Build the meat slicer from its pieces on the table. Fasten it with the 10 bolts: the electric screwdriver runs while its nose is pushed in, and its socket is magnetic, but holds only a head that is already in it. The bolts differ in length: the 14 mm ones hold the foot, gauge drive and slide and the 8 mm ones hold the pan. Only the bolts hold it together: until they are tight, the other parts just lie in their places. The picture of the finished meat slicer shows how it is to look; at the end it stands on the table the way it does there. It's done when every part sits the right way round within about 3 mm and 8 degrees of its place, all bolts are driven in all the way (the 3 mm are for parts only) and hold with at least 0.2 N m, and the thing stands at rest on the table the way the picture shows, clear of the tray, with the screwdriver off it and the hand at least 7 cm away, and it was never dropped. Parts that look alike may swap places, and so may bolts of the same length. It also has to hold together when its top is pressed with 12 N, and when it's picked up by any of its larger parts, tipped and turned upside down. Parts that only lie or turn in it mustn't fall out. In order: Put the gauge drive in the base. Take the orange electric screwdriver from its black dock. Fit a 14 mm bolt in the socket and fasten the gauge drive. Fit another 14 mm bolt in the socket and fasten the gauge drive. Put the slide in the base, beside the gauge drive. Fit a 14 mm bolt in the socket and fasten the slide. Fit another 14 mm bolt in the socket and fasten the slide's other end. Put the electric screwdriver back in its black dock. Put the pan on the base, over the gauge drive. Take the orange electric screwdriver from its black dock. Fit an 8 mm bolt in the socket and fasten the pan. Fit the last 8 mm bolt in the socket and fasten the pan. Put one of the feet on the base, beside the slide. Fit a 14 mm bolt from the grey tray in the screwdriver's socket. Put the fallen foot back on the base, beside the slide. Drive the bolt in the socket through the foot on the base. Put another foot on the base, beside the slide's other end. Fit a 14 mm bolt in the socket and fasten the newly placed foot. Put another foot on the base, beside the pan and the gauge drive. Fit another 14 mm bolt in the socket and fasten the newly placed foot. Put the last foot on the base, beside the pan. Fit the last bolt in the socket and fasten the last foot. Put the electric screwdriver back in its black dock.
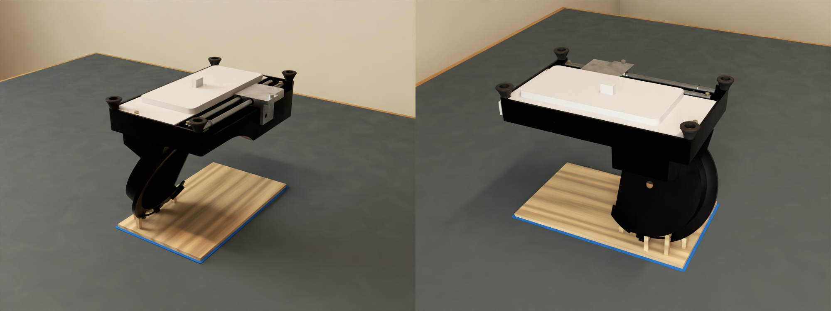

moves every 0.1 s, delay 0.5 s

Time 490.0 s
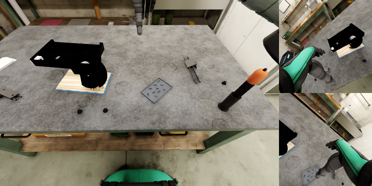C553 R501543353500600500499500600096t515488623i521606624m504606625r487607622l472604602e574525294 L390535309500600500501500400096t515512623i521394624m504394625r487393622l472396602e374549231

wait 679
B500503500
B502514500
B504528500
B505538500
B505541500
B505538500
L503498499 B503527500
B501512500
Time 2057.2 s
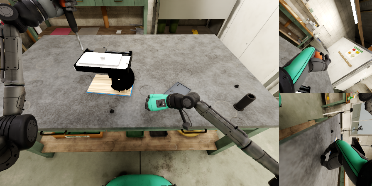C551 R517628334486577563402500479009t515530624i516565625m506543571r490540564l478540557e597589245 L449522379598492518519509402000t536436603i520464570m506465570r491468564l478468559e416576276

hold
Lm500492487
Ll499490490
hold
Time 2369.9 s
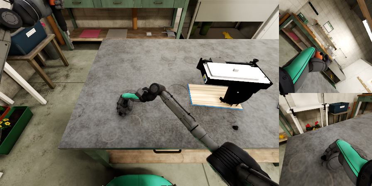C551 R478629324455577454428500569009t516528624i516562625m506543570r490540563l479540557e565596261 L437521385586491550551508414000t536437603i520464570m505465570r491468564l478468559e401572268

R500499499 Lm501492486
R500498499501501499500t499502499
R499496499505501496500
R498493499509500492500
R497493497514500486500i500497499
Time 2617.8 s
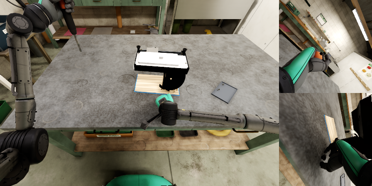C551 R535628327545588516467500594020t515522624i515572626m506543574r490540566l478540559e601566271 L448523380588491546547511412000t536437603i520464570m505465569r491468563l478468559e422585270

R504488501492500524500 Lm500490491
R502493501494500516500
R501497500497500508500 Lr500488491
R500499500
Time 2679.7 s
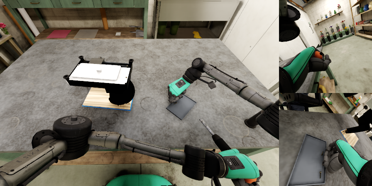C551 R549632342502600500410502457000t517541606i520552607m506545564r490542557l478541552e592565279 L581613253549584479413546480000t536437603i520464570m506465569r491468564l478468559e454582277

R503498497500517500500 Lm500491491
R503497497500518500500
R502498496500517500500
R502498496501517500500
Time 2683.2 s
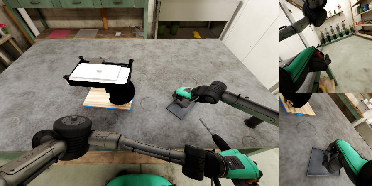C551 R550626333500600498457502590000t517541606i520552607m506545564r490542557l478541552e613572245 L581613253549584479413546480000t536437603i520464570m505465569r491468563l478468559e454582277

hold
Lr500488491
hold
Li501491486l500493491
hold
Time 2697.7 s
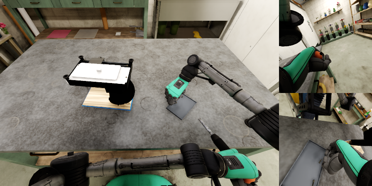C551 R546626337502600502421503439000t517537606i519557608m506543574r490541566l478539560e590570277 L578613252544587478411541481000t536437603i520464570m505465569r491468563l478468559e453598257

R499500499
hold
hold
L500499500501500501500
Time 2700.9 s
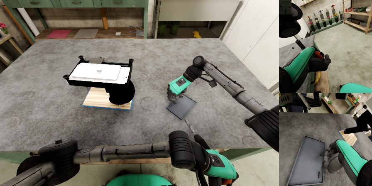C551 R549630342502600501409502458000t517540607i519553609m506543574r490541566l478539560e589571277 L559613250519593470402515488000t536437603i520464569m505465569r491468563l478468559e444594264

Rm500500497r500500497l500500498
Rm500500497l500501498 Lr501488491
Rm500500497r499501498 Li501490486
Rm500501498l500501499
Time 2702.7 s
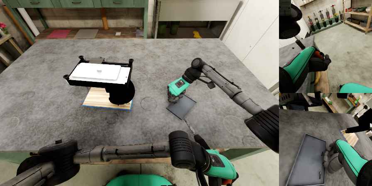C551 R549632342502600501409502458000t518541606i519551607m507544564r490542558l478541552e588572277 L559613251519593470402515488000t536437603i520464570m505465569r491468563l478468559e444594264

R503500497501518500500
R502501497500518500500 Li502491486m500491491
R502501497500518500500
R502501496500517500500
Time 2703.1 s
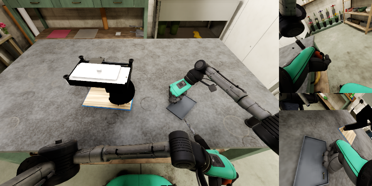C551 R550632341502600500404502470000t518541606i519551607m507544564r490542558l478541552e592573273 L559613250519593470402515488000t536437603i520464570m506465569r491468563l478468559e444594264

R502501496500517500500 Lr499488491
R502501496500518500500
R502501496500518500500
R501501496500518500500
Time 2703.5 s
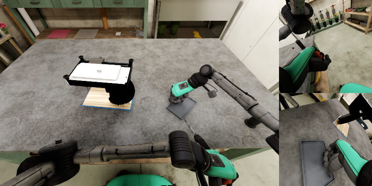C551 R551632340502600500400502497000t518540606i519551607m507544564r490542558l478541552e598575266 L559613251519593470402515488000t536437603i520464570m506465569r491468563l478468559e444594264

R500500496500517500500
R500500496500517500500
R500500496501518500500
R500501496501518500500
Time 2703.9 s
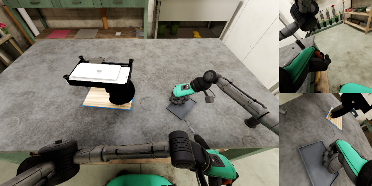C551 R552632338502600500403502524000t518540606i519551607m507544564r490542558l478541552e603576259 L559613251519593470402515488000t536437603i520464570m506465569r491468563l478468559e444594264

R499501495500517500500 Lr500488490
R499501495500517500500
R499501496500518500500
R499502496500518500500
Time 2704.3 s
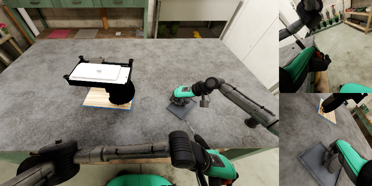C551 R552633336502600499413502548000t518541606i519551607m507544564r490542558l478541552e607575253 L559613250519593470402515488000t536437603i520464570m506465569r490468563l478468559e444594264

R498501496500517500500
R498501495499517500500
R498501496499518499500
R498501496500517499500 Ll500493490
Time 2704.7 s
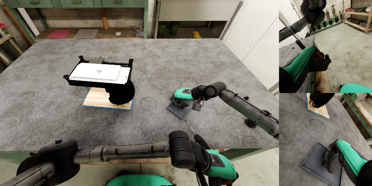C551 R552633335502600499428502570000t518541606i519551607m507544564r490542558l478541552e610575248 L559613251519593470402515488000t536437603i520464570m506465569r491468563l478468559e444594264

R498501497500510500500
hold
hold
R500501500500500499500
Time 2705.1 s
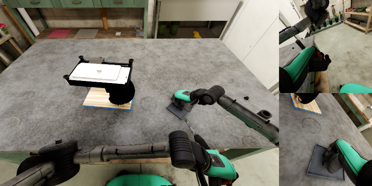C551 R551633333501600498452502588000t518541606i519551607m507544564r490542558l478541552e610577243 L559613251519593470402515488000t536437603i520464570m506465569r491468563l478468559e444594264

hold
Ll501492491
Re474531484 Lr501488491
Li501490486
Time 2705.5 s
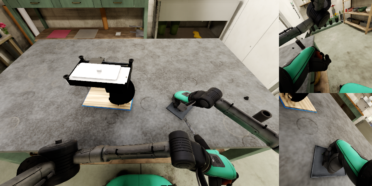C551 R550633332500600498460502592000t518541606i519551607m507544564r490542558l478541552e609579242 L559613251519593470402515488000t536437603i520464569m506465569r491468563l478468558e444594264

hold
R501501500 Lm499490492
hold
Lr500488491
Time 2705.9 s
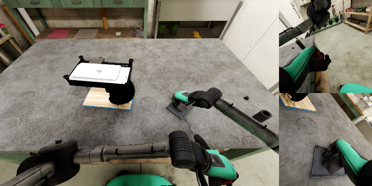C551 R551633333501600499460502592000t518541606i519551607m507544564r490542558l478541552e609579242 L559613251519593470402515488000t536437603i520464569m506465569r491468563l478468559e444594264

hold
hold
hold
hold
Ll500493492
Lm500491491
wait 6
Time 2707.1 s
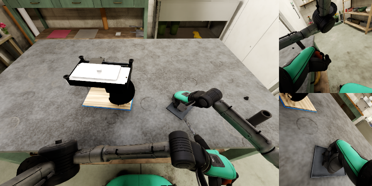C551 R551633332501600498460502592000t518541606i519551607m507544564r490542558l478541552e603586238 L559613251519593470402515488000t536437603i520464570m505465569r491468564l478468559e444594264

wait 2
Lr499488490
Lm500491491
hold
Li502491486
hold
Lr500488490
Ll500493491
hold
L501499500
R500498500 L512499500
R501493499 L526500500
R503486500500497500500 L534501500e530493506
R505482501500492500500t500503499i500498499 L535501501502500499500e529486514
R511481502500481500500 L523499501e519487513
R518484503499470500500 L509498501
R522488504499462500500m500500501 Lm501490492l501492491
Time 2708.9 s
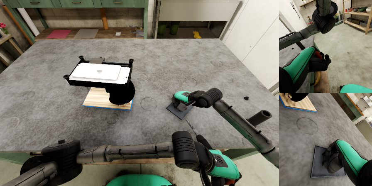C551 R551632332501600498460502592000t518541606i519551607m507544564r490542558l478541552e603586238 L563613250519593469402515488000t536437603i520464569m505465569r491468563l478468559e447594264

R522492504499456500500t501503498i501497498
R513496504500453500500i500498499m500500502r500500502l500500501 L499499500
R499500503500453501500t500501499i500501500m500501504r500498503l501498503 Lr501488491
R484504503499453501500t500497500i499505501m500500504r500498506l501498506
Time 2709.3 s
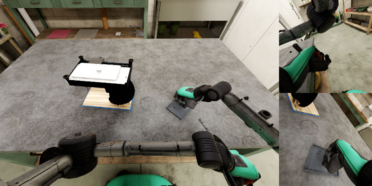C551 R554625333502600498443503582000t518541606i519551607m507544564r490542558l478541552e607582240 L574614251519594470402516488000t536437603i520464569m505465569r491468563l478468559e458589268

R474506503499453500500i499505501m500498505r500500504l500499503 Lm499491491
R470507502500455499500m500498505r500500504l500500502
R472507502500458499500t500498500i500502500l500500502
R478505501500466499500r500500502 Ll500493491
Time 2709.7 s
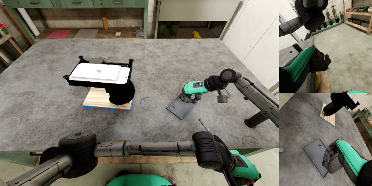C551 R561623334503600500405503530000t518541606i519551607m507544566r490542559l478541553e609575249 L574614251519594470402516488000t536437603i520464570m506465569r491468563l478468559e458589268

R485503500500477500500m499501501l500500502
R493502500500488500500r500500501 Lr500488490
hold
Rm500500501
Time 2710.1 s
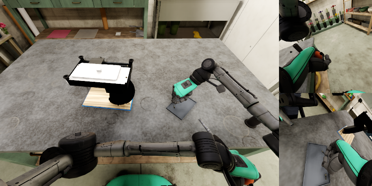C551 R549626336503600502410503457000t518538606i519556608m507543573r490540565l479539558e593575270 L574614251519594470402516488000t536437603i520464570m505465569r491468563l478468559e458589268

hold
hold
hold
hold
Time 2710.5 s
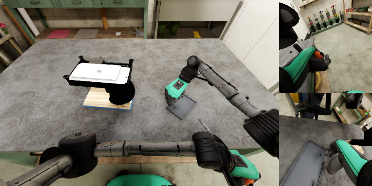C551 R545627336502600502422503437000t518537606i519557608m506543574r490541566l479539560e588574275 L574614251519593470402516488000t536437603i520464570m505465569r491468563l478468559e458589268

Li501491486
hold
Lr499488491
hold
hold
hold
hold
hold
hold
hold
Lr500488490
hold
hold
hold
hold
hold
hold
hold
hold
Lr501488491
hold
hold
Lm501490492
hold
hold
hold
Lr500488490
Lm499491491
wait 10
R499501500500502500500t500501500i500498499 L498499503501500498500e494498504
R499503500500507500500t500503499i500496498m500500497r500500498l500500498 L495500507501499493500e483497508
R500506500500513500500r500500497l501500497 L490502514501497485500r499488491e468502504
R500509501500519500500t500503499m500500497r500500497 L485505521501496477500i502491485
R500508502500518500500m500500497r500500497l501500497 L483506523501497474500
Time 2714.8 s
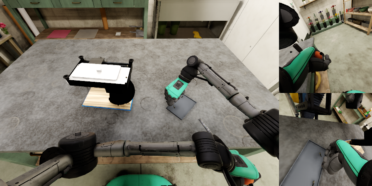C551 R545627336503600502422503438000t518537606i519557608m506543574r490540566l479539560e587574276 L574614251519593470402516488000t536437603i520464570m505465569r491468563l478468559e458589268

R500506500500512500500i500498499m500500497r500500497 L486504519501497477500
R500504500500506500500t500502499m500500497r500500497l500500498 L489503515501497481500
R501504500501504500500i500498500m500500497r500500497l500501498 L491502513501497483500
R500504499500503500500m500500497r500501498 L490505519501496482500e500450548
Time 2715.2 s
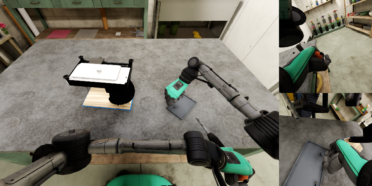C551 R545629336503600502416503446000t518539605i519554607m506543572r490540564l479539558e588576274 L573614254531591471405528486000t536437603i520464570m505465569r491468563l478468559e451589270

R500504499500502500500m500501498r500501498l500501499 L488508526501495480500
R500504500m500501498l500501499 L488509526501497482500
Ri500499500r499501499l500501499 L493508519501499488500r500488490
L497506513501500494500
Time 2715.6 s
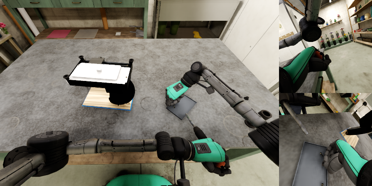C551 R545632336503600501407503463000t518540605i519553606m506543568r490540561l479539555e591578270 L568616262560575473420558483000t536437603i520464569m505465569r490468563l478468559e436589270

Rr500501499 L499504510
L500501506
hold
hold
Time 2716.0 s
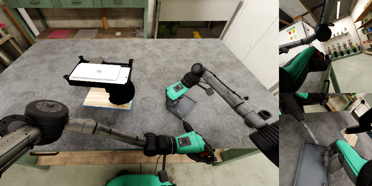C551 R545632336503600501406503467000t518540605i519552606m506544565r490541558l479541553e591578270 L564619273581554478442578479000t536437603i520464569m505465569r490468563l478468559e438573285

Lr501488491
Lm501490492
hold
hold
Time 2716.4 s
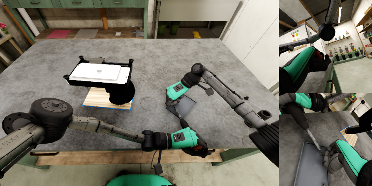C551 R545632336502600501406503467000t517540605i519552606m506544565r490542557l479541552e591578270 L563621276583551478445581479000t536437603i520464569m505465569r490468563l478468559e439573285

Lm500490492l500492492
L500500501
Li501490486
L500499500500500501500
L500499500
L500499501501500501500m499491491
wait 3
Lr500488490
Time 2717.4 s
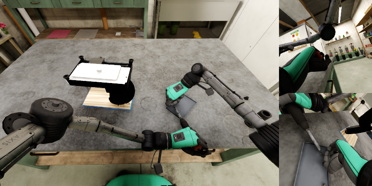C551 R545632336502600501406503467000t517540605i519552606m506544565r490542557l479541552e591578270 L563621276583552478444580478000t536437603i520464570m506465569r491468563l478468559e440573285

hold
hold
hold
hold
hold
hold
Ll500493491
hold
Lm500490491
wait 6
Ll501492491
hold
hold
hold
Lm501490492
hold
Lr499488491
Ll500493491
hold
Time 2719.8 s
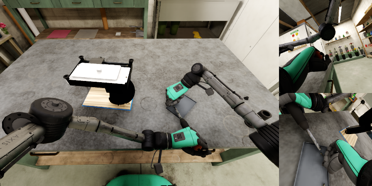C551 R545632337502600501406503467000t517540605i519552606m506544565r490542557l479541552e591578270 L563621276583552478444580479000t536437603i520464570m506465569r491468563l478468559e439573285

Lm500491491
Li502491485
hold
Lm499490491r500488491
L500501500
L500502500l500492492
L500503500
L500504501
L500505502
L500504503i501491485r501488490
L499503503
L499501503m500490492
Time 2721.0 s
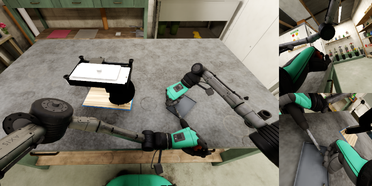C551 R545632337502600501406503467000t517540605i519552606m506544565r490542557l479541552e591578270 L563621276583552478444580479000t536437603i520464569m505465569r490468563l478468559e440573285

L499500503
L500500503e498503497
hold
hold
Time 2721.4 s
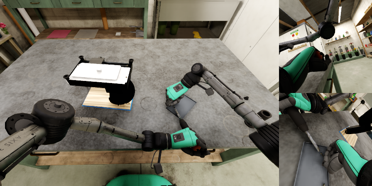C551 R545632337502600501406503467000t517540605i519552606m506544565r490542557l479541552e591578270 L563623277583552478444580479000t536437603i520464569m505465569r491468563l478468559e441574285

hold
hold
hold
Ll500493491
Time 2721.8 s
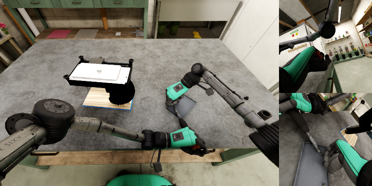C551 R545632337502600501406503467000t517540605i519552606m506544565r490542557l479541552e591578270 L563624278583552478444580479000t536437603i520464569m505465569r491468563l478468559e441574284

L499499501499500500500
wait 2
Lm501491491
hold
Li501490486
Lr500488491
hold
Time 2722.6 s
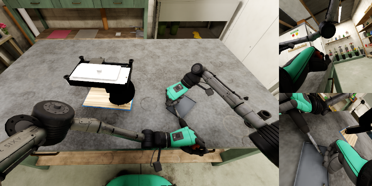C551 R545633337502600501406503467000t517540605i519552606m506544565r490542557l479541552e591578270 L563624278583552478444580479000t536437603i520464569m506465569r491468563l478468559e440575284

Lm500490491
hold
L500500500
hold
Lm499490492l501492491
hold
L500500505
L499500510i502491486
L500500505
L501500497
L501499498
L500499505l500493491
L500499503m500491491
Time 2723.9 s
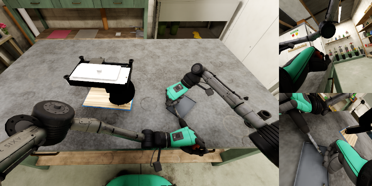C551 R545633337503600501406503467000t517540605i519552606m506544565r490542557l479541552e591578270 L563624279583552478444580479000t536437603i520464569m505465569r491468563l478468559e441574285

L500500496
L500500498
L499500506
L499500507
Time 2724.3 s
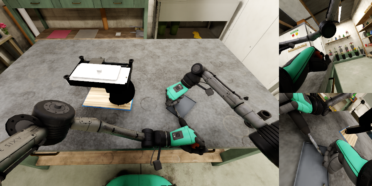C551 R545633337502600501406503467000t517540605i519552606m506544565r490542557l479541552e591578270 L563624279583552478444580479000t536437603i520464569m505465569r491468563l478468559e441574285

hold
hold
hold
hold
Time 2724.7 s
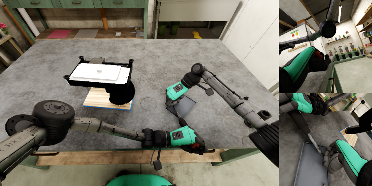C551 R545633337503600501406503467000t517540605i519552606m506544565r490542557l479541552e591578270 L563624279583552478444580479000t536437603i520464569m505465569r491468563l478468559e441574285

hold
Ll500492492
Lm501490492
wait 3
R500502500
R500500500 Lm500491491
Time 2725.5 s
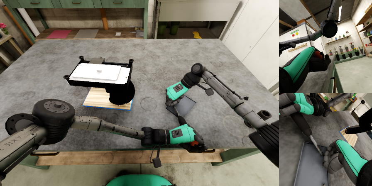C551 R545633337503600501406503467000t517540605i519552606m506544565r490542557l479541552e591578270 L563624281583552478444580479000t536437603i520464569m506465569r491468563l478468559e441574285

R500496501t500503499i500499500 L500499500
R500491502 L500498498
R500488502 L498495495
R500490501t501503499 L495491491m499490491
R499494500 L493488489i501490486r500488490
L492489489
Ri500498499 L494492493l500493491
